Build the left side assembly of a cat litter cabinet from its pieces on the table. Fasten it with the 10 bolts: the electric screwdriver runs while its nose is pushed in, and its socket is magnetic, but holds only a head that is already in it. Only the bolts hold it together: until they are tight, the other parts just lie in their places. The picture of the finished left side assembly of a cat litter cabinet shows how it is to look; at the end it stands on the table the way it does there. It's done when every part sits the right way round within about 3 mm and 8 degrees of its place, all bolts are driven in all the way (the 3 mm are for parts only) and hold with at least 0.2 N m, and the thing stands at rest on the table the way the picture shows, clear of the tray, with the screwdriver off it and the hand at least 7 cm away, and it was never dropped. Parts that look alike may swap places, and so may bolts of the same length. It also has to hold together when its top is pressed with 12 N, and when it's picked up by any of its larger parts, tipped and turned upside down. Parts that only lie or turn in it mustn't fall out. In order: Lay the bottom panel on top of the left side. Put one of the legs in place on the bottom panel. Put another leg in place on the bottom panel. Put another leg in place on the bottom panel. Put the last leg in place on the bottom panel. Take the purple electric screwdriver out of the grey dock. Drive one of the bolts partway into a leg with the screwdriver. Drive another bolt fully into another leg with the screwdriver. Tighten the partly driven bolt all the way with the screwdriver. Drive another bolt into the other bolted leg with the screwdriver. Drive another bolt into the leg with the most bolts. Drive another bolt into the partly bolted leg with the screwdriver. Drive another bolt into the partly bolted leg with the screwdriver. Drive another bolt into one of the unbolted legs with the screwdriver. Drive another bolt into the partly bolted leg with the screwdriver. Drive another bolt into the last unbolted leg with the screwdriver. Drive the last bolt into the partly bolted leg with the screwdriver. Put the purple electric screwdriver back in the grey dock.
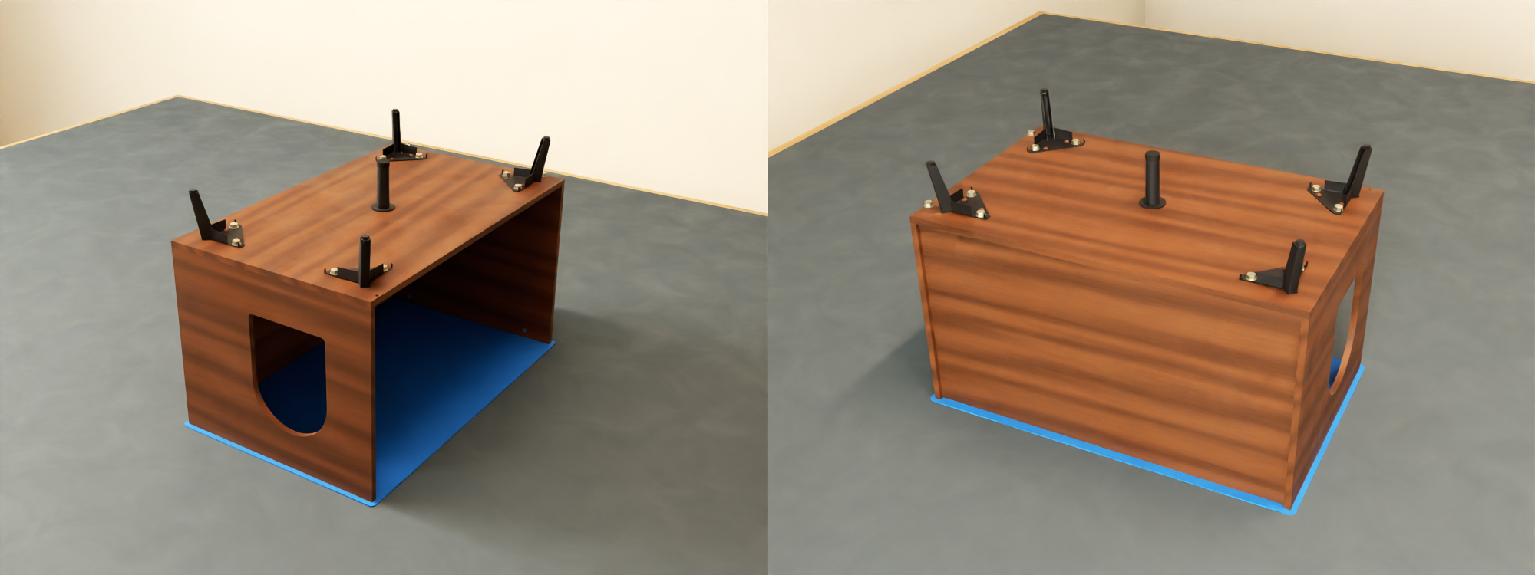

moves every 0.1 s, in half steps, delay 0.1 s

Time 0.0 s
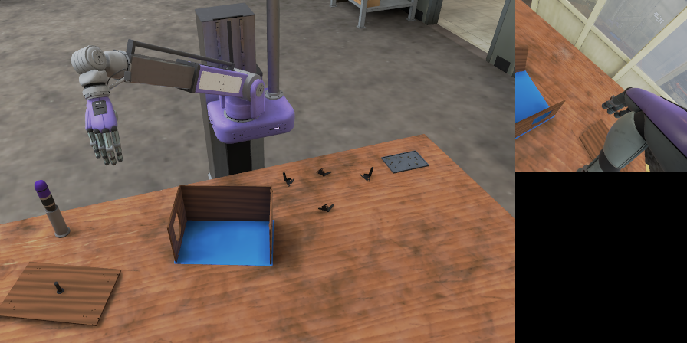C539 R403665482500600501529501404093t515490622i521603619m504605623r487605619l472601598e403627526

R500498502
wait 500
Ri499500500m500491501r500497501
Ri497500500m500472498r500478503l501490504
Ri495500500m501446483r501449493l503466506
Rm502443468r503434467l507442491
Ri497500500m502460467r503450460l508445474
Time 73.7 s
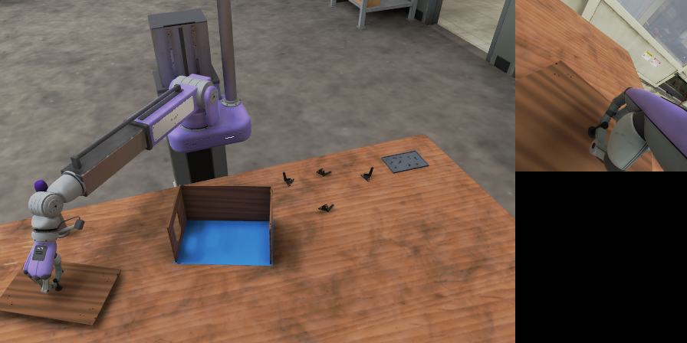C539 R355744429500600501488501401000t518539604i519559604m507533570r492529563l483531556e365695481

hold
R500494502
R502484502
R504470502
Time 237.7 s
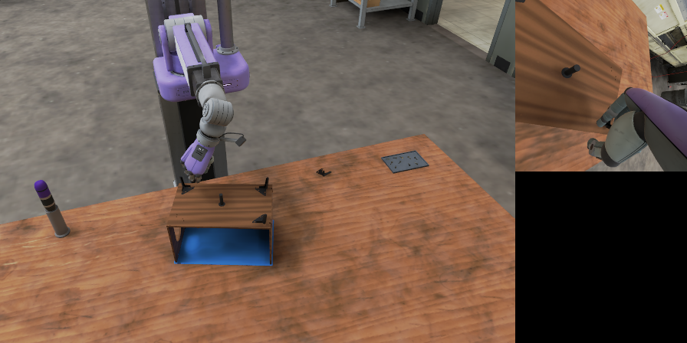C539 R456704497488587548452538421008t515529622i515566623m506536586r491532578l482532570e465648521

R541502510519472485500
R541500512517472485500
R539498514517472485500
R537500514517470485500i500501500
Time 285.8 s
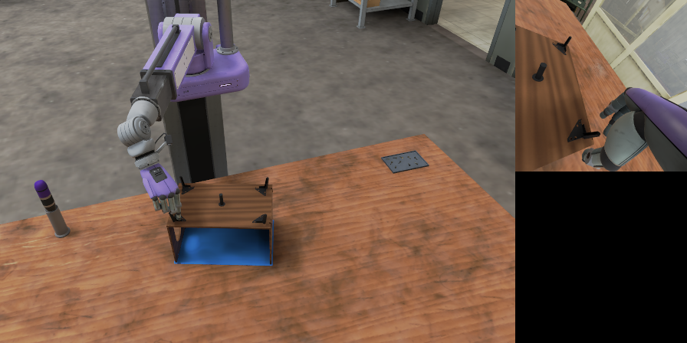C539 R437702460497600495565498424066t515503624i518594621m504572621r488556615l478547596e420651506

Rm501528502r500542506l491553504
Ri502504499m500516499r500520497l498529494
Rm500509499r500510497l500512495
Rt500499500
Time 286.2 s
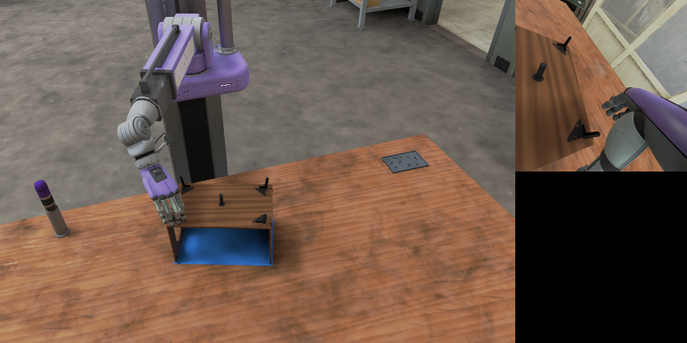C539 R437702460497600495565498424093t515491622i521603619m504602623r488599621l471598600e420651506

Rr500505499
Rl500501499
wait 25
R498492502
R494484504502502498500
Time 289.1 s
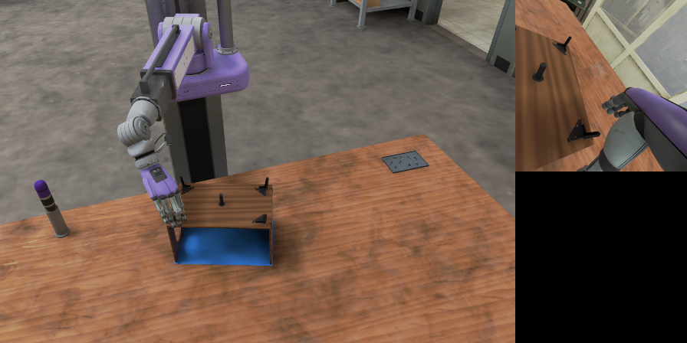C539 R437702460497600495565498424093t515490622i521603619m504605623r488606620l471601598e420651506

R482480509502506494500
R469484514501510488500
R457490518503516482500
R445494521505520478500
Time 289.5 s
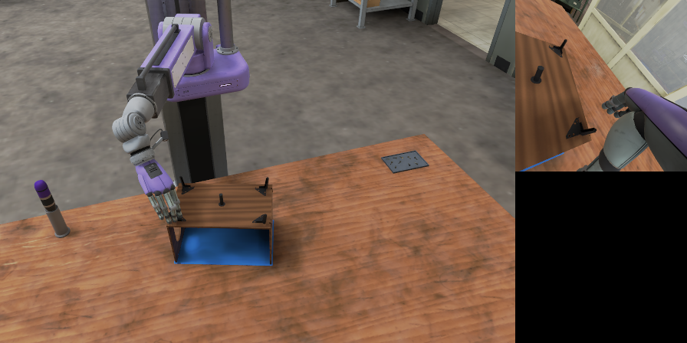C539 R433699462502600496561495421093t515490622i521603619m504605623r488606620l471601598e414649509

R439496525505522476500
R437496527503522474500
R438496531502524472500
R436496534502524472500
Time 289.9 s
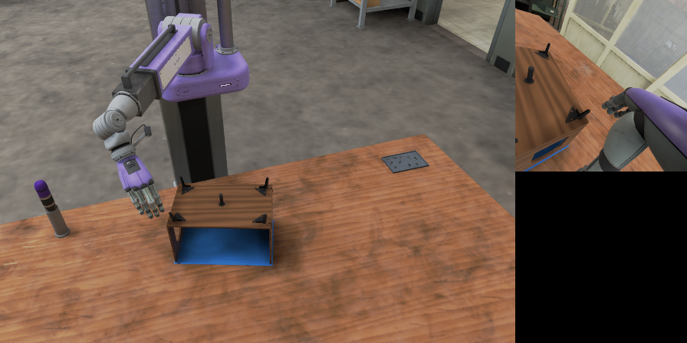C539 R421698467520598497546488412093t515490622i521603619m504605623r488606620l471601598e400652517

R434498538503522474500
R434500540503522474500
R434502544503522474500
R432504548500524472500
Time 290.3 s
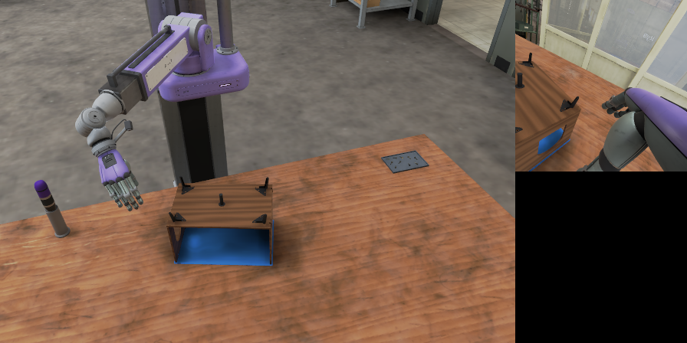C539 R408698474538592493528482406093t515490622i521603619m504605623r488606620l471601598e387656527

R433506552500522472500
R435506556500522472500
R437508562500522472500
R438512567500522472500
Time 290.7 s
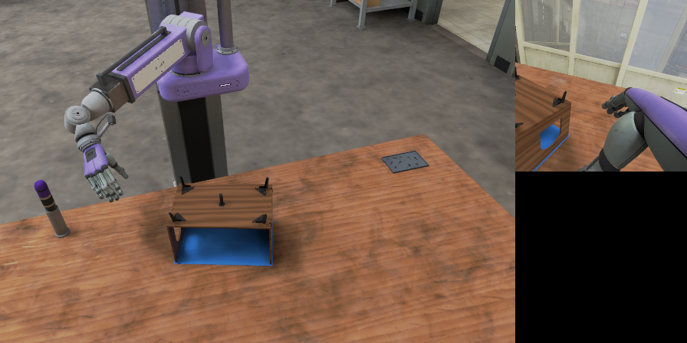C539 R395698485554583486508478403093t515490622i521603619m504605623r488606620l471601598e375662542

R440516567499520474500
R442516567499520474500
R443518565496522472500
R443518561496522472500
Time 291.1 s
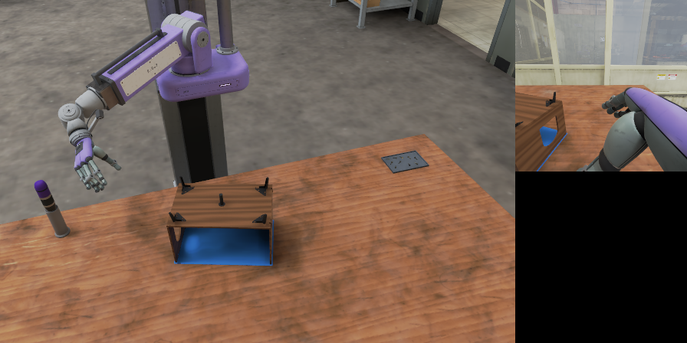C539 R383701498567570475488477403093t515490622i521603619m504605623r488606620l471601598e366670558

R441518557496522472500
R443516553494520472500
R444516545495520474500
R442518539495520474500
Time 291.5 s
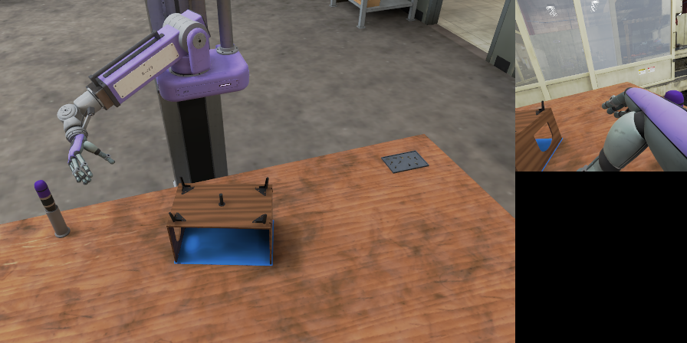C539 R371704510574554461469477408093t515490622i521603619m504605623r488606620l471601598e359679571

R438518531494520472500
R433518526494520470500
R431520518494520470500
R426522510492518472500
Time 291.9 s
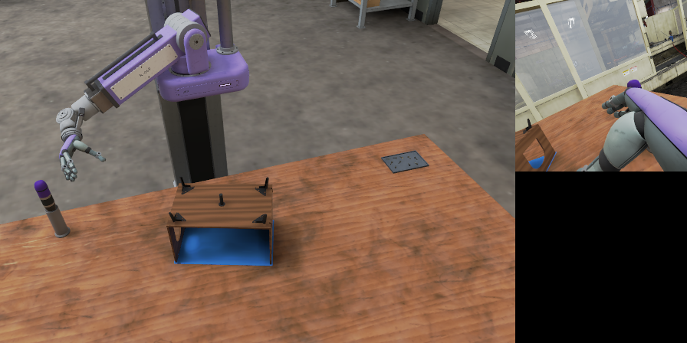C539 R358707515577537448451482415093t515490622i521603619m504605623r488606620l471601598e350688578

R424522496490516472500
R419520484488512471500
R418516466486506471500
R421508450485502475500
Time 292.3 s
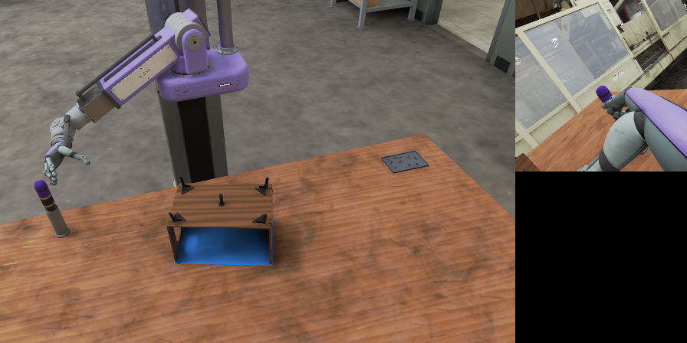C539 R342711514577516438440487421093t515490622i521603619m504605623r488606620l471601598e337700576

R434500437485498479500
R448494431485494483500
R466490434485492487500
R485490439487492491500
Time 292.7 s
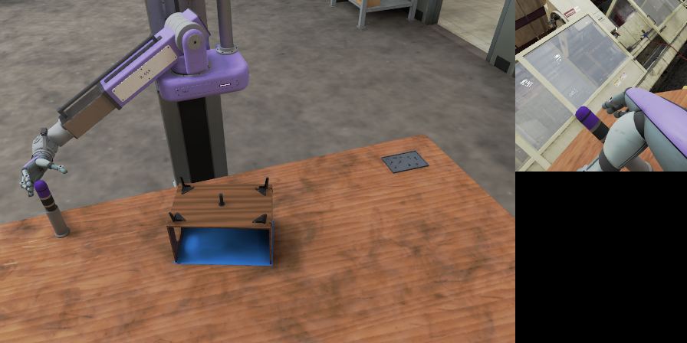C539 R329710501580498440441487420093t515490622i521603619m504605623r488606620l471601598e323708562

R505490450
R526490457496498498500
R544490460
R558492457
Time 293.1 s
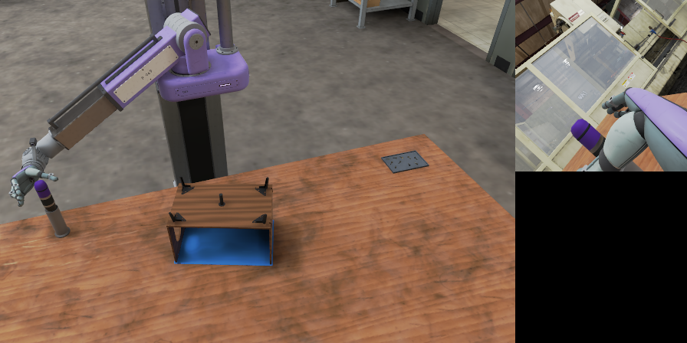C539 R330708491582492444443485419093t515490622i521603619m504605623r488606620l471601598e325709553

R558492461
R552492465
R543494472
R535496478
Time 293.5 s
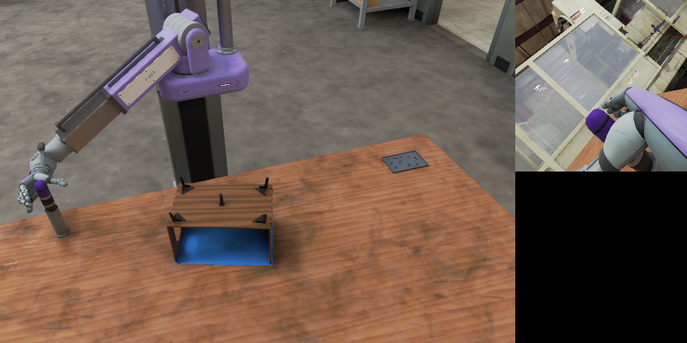C539 R341707483582492443443485419093t515490622i521603619m504605623r488606620l471601598e335707547

R525496487
R517496489
R510498493
hold
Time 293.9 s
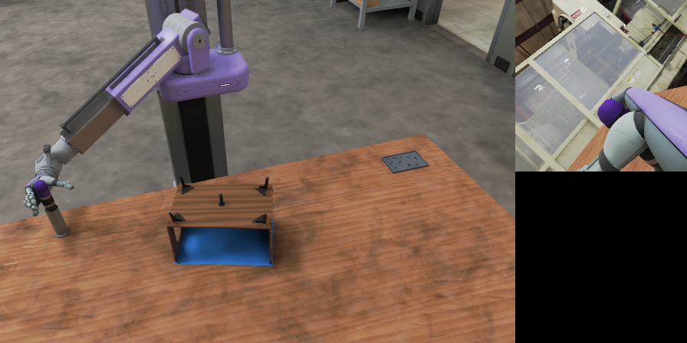C539 R346706480582492443443485419093t515490622i521603619m504605623r488606620l471601598e338707545

hold
hold
hold
hold
R502498500
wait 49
Rt503507502i500487503m500495501r500499500
Rt509524502i500460499m500469499r500482503l501495503
Rt516554494i499435475m501444484r501447495l502470507
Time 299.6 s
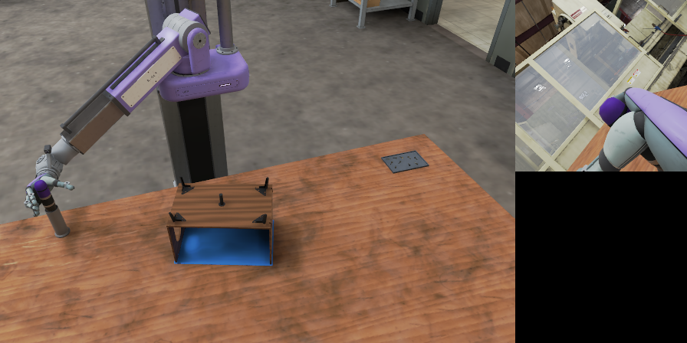C539 R346706480582492443443485419093t515491622i521601620m504604623r488606620l471601598e338707545

Rt516562484i499444458m501435461r503428469l506441494
Rt509546483i498467457m501454459r504442452l508437472
Rt504527485i499490473m500477466r503469456l514458459
Rt501511493r501493477l508484471
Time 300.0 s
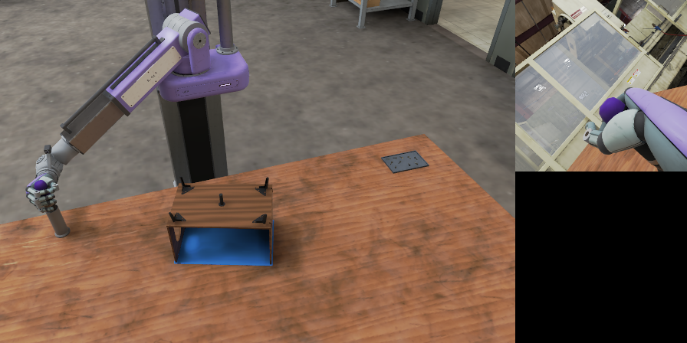C539 R346706480582492443443485419000t534551612i520536587m505533587r491530587l480539589e338707545

Rt500509494m500498491r500498493l501494483
Rt498509494m500499497r500499495l501496487
Rt498509494m500499496r500499494l502496487
Rt499508494i500498494r500499493l502497486
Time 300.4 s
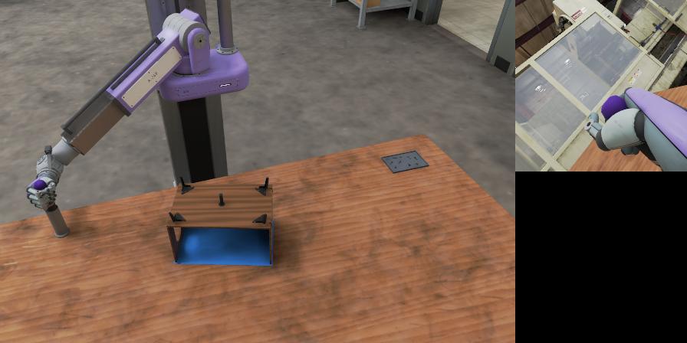C539 R347706479582491444443485419000t536559606i519534580m505529576r492527575l480531574e339707544

Rt498508494i500497494m500500496r500499492l502497485
Rt497508494i499497493r500499491l502497485
Rt497508495i499497493m500500496r500499490l502497484
Rt498508495i500498494r500499490l502497483
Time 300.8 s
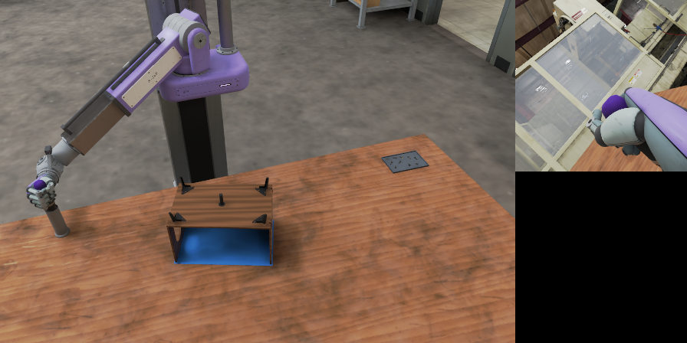C539 R347706479582491444443485419000t534563602i519533577m505529575r492526573l480531573e339707544

Rt498508495i500498493r500499489l502498482
Rt498509495i500498492r500500488l502498481
Rm501500497l502498480
Rt498509495i500498492r500500487l502498480
Ri501497492r500500487l502499479
Rt499509495i501497491m500500497r500500486l502499478
hold
Rr500501486l502499477
Ri500497490r500501485
Rm500500497l502499476
Rt498510494i500497489r500501484
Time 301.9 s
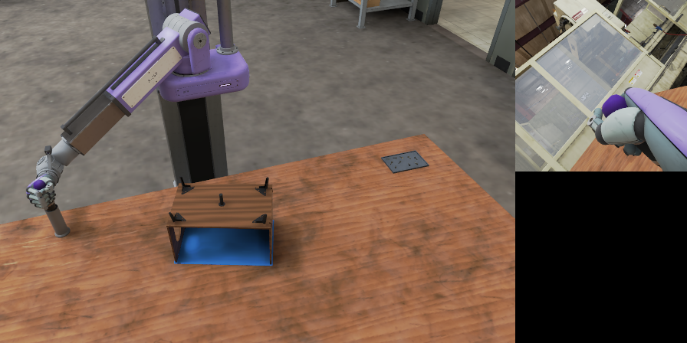C539 R347706479582491444443484419000t535565602i519533576m506529574r492526571l481530571e339707544

R496498504l502499475
R498494504t498510493i500496489r499501483
R498492502i500496488
R498486502
R498478504502502502500i501496487r500502483
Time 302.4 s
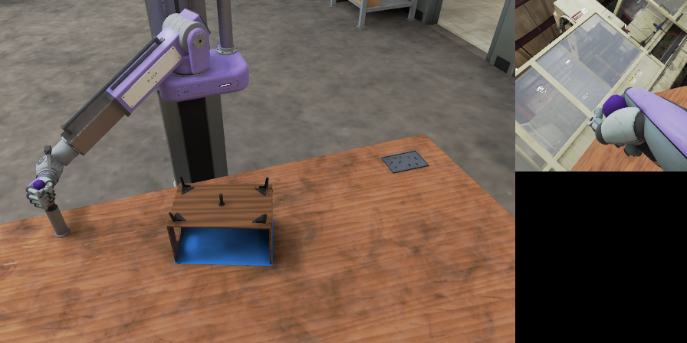C539 R347705479582490444443485419000t535565602i519532576m506529574r491526571l480529571e339707544

R498472504r500502482
R498470502i501496486
R500462500
R502450502502500502500
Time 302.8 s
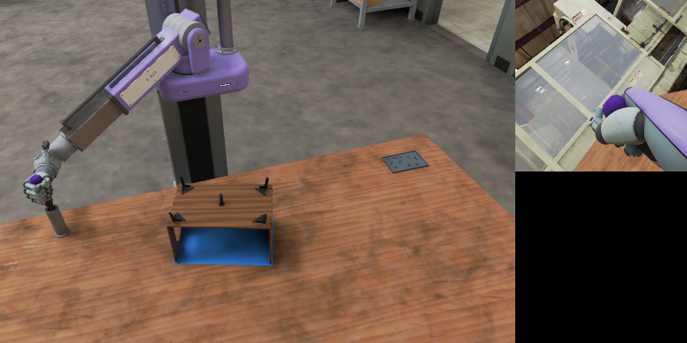C539 R346699479582491443442485420000t535565602i519532575m506529574r491526570l480529571e339701544

R504438502i500496485
R502436502t497509493
R500436500
R500436500i500496484r500503482l502499476
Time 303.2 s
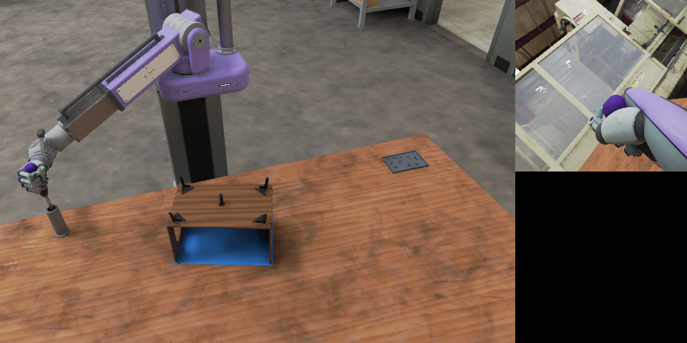C539 R347687479582491443443485419000t534566601i519532575m506529574r491526570l480529571e340690545

R502436500
R502434502t498508495
R500450502i501496483m499501498r500503481l502499475
R500474502
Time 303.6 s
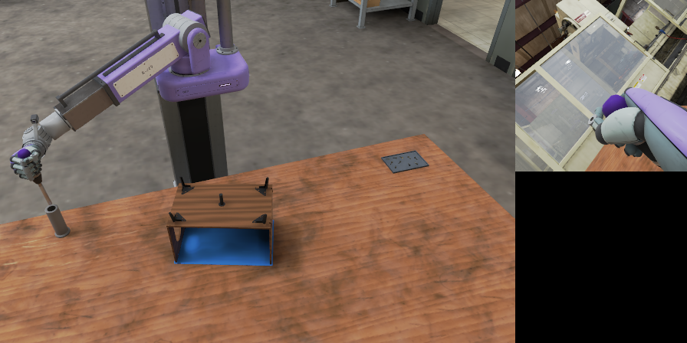C539 R347675479582492443443485419000t534566601i519532575m505529573r491526570l480529570e340680545

hold
R502498500t498508495r501503481
Rt498508496i501497482m501501499
hold
Rl503500475
hold
Ri500497481m500500498
hold
Rr500502481
Rt498509494
Ri501497480
hold
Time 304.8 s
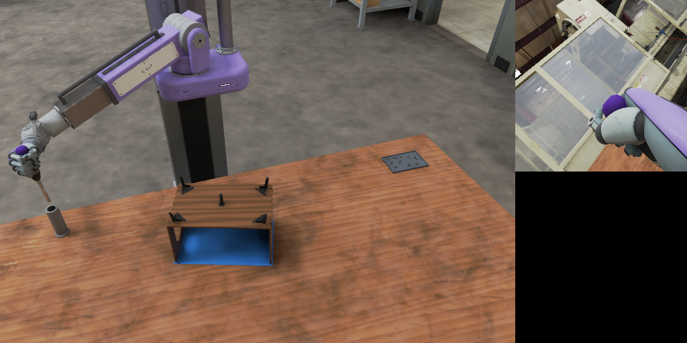C539 R347674479582491443443485419000t534566601i519532575m505529574r492526570l480528570e340680545

Rm500499499
Rt498509493
hold
Ri501498479
Rr500502481l502499476
hold
Rt497508495l501499476
hold
Ri501498478
Rt498507495m500500499
hold
hold
Rt498507496
Rl502499476
Rm500501499
Ri501499477
hold
hold
Rt498507496
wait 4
Rm501500498
hold
hold
hold
Rm500499499r499502480
hold
hold
hold
Rm499500498
Rr500503481
Rt499508496
hold
Rt499508495m500500499
Ri500499477r500503481
hold
hold
hold
Rm501500499r501503481
hold
hold
hold
Ri501499477m500501499
hold
Rr500502481
hold
Rm500500499
Rt499509494
hold
hold
Rl503500475
hold
hold
Rm500499499r499502481
Rl502499476
hold
Rl501499476
hold
hold
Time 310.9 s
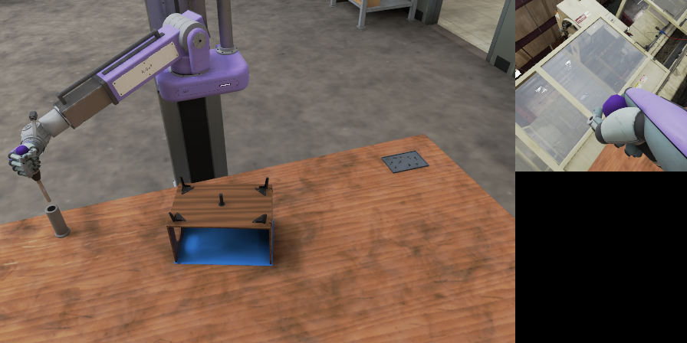C539 R347674479582491443443485419000t536565602i519532574m506529574r492526570l480528570e340680545

Rm499500498r500503481
Rt498508495
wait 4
Rm501500499l502500476
hold
Rr501503481
Ri500499477
hold
hold
Rm500501499
hold
Rr500502481
hold
R502494500m500500499
R500486500
R500478502
R500472504
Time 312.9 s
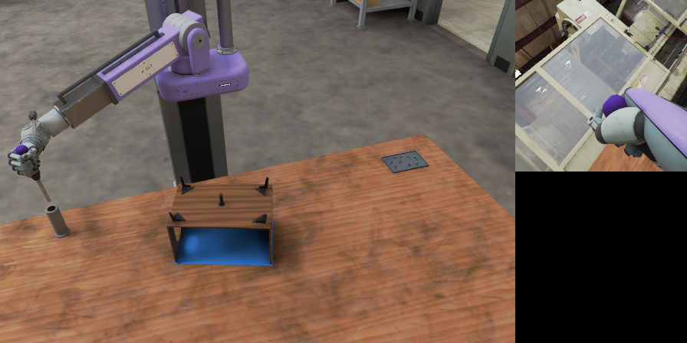C539 R346673479582491443443485419000t536565602i519532574m506529574r492526570l480528570e340678545

R502476504502500500500r499502481l502499476
R502484502
Rm500499499
hold
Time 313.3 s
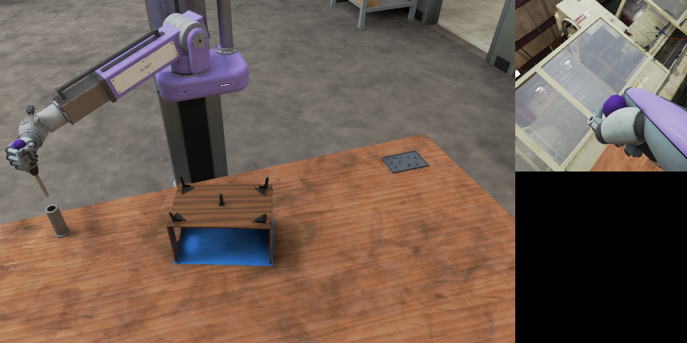C539 R346669479582491443443486419000t536565602i519532574m506529574r491525570l480528570e340675546

hold
hold
Rr500503481
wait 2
Rl501499476 B500503500
B500512500
Ri501499477 B500526500
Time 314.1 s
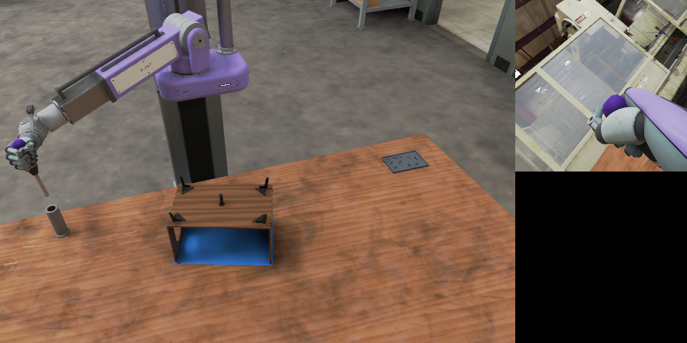C539 R347669479582491443443486419000t536565602i519532574m506529574r492526570l480528570e342675546

Rm500500499 B500540500
B500550500
Rr501503481l502499476 B500556499
B500559499
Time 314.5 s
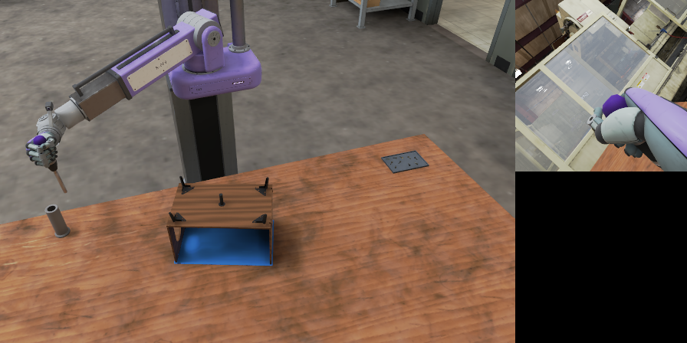C539 R365669485582491443443486419000t536565602i519532574m506529574r492526570l480528570e362675552

Rm500501498 B500558500
B500553500
B500545500
B500533500
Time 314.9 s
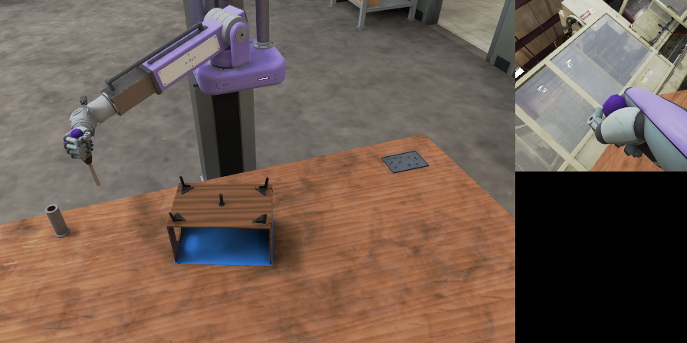C539 R388669492582491443442486419000t536565602i519531574m506529574r492526570l480528570e383675559

Rr500503481 B500518500
hold
Rm500500499
hold
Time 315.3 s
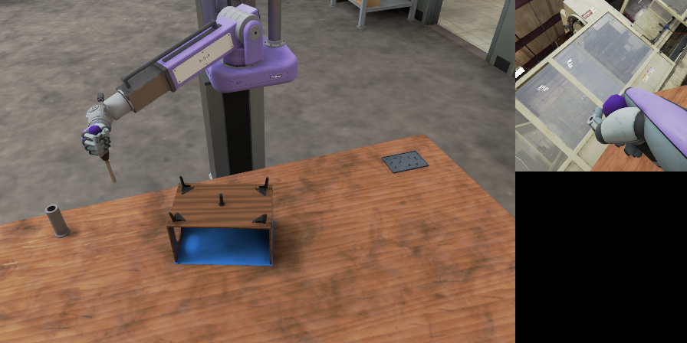C539 R394669494582491443442486420000t536565602i519531574m506529574r492526570l480528570e388675560

Rl502500475
Rr499502481
hold
Rm500499499
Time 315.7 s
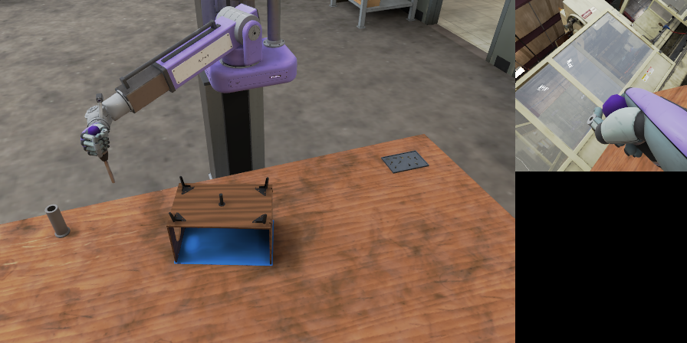C539 R393669494582491443442486419000t536565602i519531574m506529574r491525570l480528570e387675560

hold
hold
hold
hold
Rr500503481
hold
Rm500500499
Rl502499476
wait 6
Rm500501499r501503481
hold
hold
hold
hold
hold
Rr500503481l501499476
hold
Rm500500498
hold
hold
Rm500499499r499503481
Rl502500476
hold
Ri500499477
hold
hold
hold
Rr500503481
hold
hold
Rt498508495
hold
hold
hold
Rm500500498
hold
hold
Ri501499478
hold
Rr501503481
hold
hold
Rm500501499
hold
hold
Rm500500499r500503481l501499476
hold
hold
hold
hold
hold
Rr499502481
Rm500499499l502500476
hold
hold
hold
hold
Rr500503481
hold
hold
hold
hold
R502494502m501500499
R504484502500500500500
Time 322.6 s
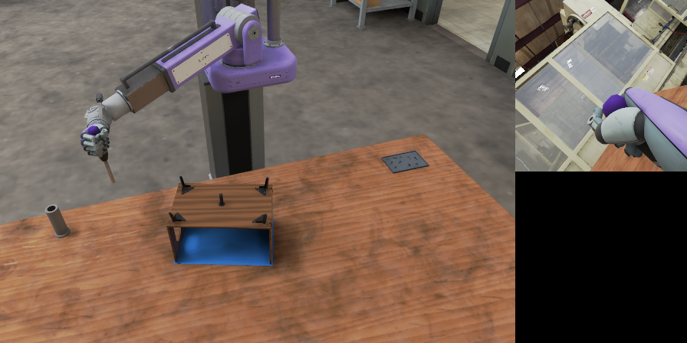C539 R394669494582491443442486419000t535565602i519532574m506529574r492526570l480528570e387675560

R510476503498498498500
R524472503496494494500
R538474504491488490500r501503481
R554474507487484487500m500500499
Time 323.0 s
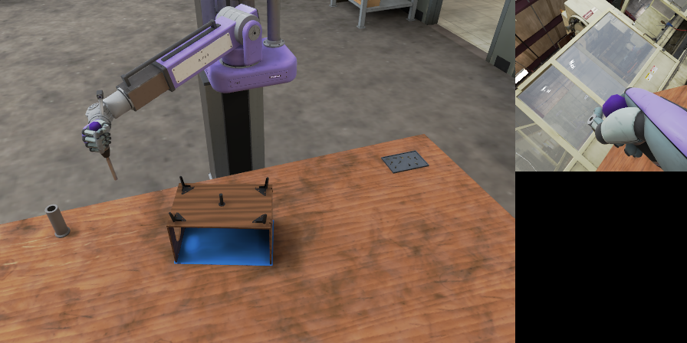C539 R398664494584486447445486418000t535565602i519532574m506529574r492526570l480528570e390673560

R563474511485482485500
R569472514483480483500t499508495
R575470518483478481500m499501498
R577472518483478481500
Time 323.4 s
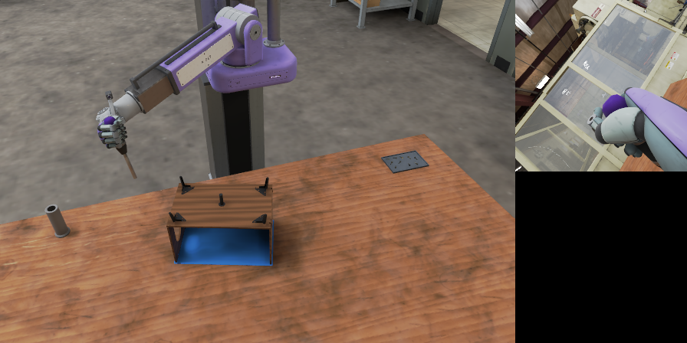C539 R412658497587469461455482413000t536565602i519531574m506529574r492526570l480528570e399675558

R579474518481478481500r500503481
R579478520481478481500m500500499
R579478524481478481500
R583478523483478481500
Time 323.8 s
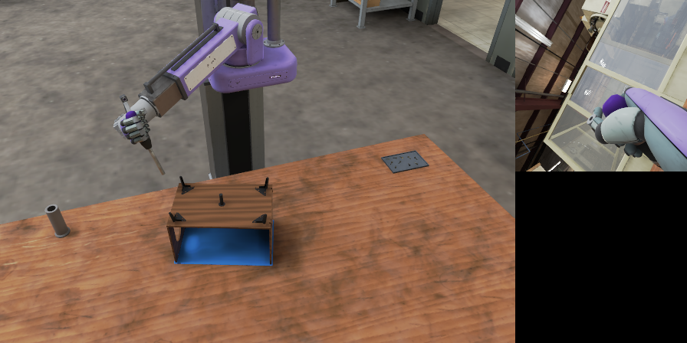C539 R428652502586453480465476409000t536565602i519531574m505529574r492526570l480528570e412679555

R585476523483478481500
R584476525483478483500t498508495r499503481
R582478529483478483500
R580480534481478481500
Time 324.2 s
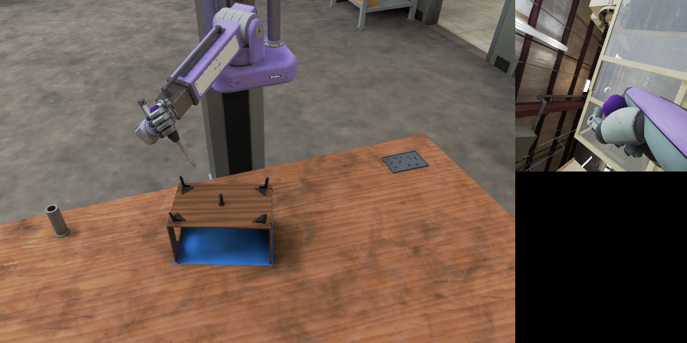C539 R445648508580440499475469408000t536565602i519531574m505529574r492526570l480528570e427681553

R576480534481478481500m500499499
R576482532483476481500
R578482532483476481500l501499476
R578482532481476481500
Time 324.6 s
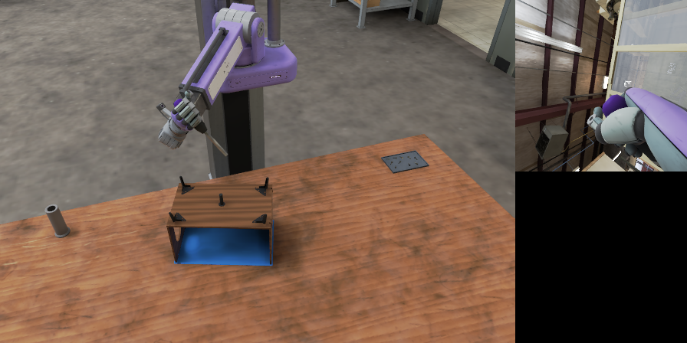C539 R461644516569430519485461409000t536565602i519531574m505529574r491526570l480528570e442683552

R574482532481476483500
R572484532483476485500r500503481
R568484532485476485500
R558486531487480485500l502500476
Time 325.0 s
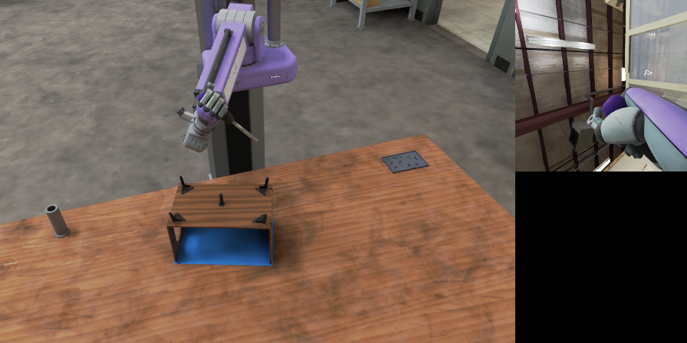C539 R475640523555425538494451413000t536565602i519531574m505528574r491525569l479527569e458683550

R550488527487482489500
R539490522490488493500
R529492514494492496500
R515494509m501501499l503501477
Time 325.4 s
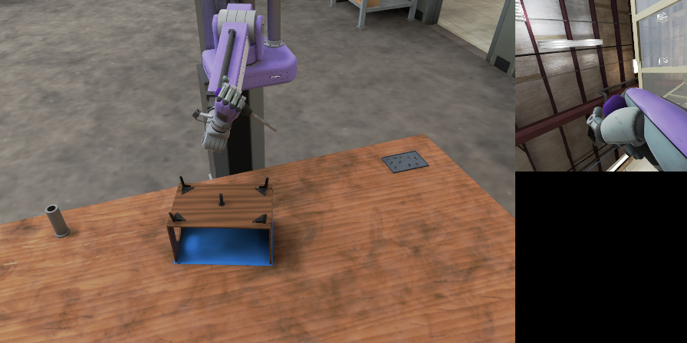C539 R483639528545425548499446416000t536565602i519531574m505528574r491525569l479527569e467683550

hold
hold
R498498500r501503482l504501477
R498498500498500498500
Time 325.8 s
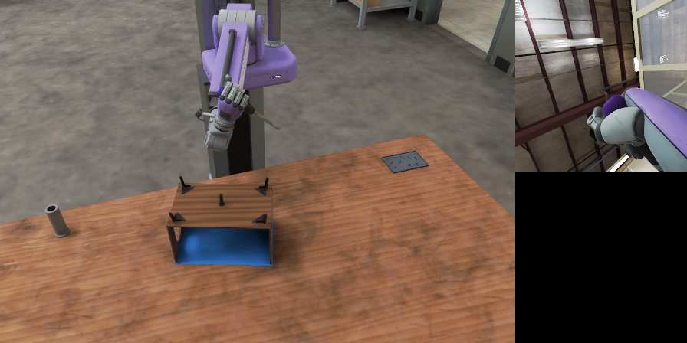C539 R484639528546425548500446416000t536565602i519531574m506529574r492525569l479527569e468683550

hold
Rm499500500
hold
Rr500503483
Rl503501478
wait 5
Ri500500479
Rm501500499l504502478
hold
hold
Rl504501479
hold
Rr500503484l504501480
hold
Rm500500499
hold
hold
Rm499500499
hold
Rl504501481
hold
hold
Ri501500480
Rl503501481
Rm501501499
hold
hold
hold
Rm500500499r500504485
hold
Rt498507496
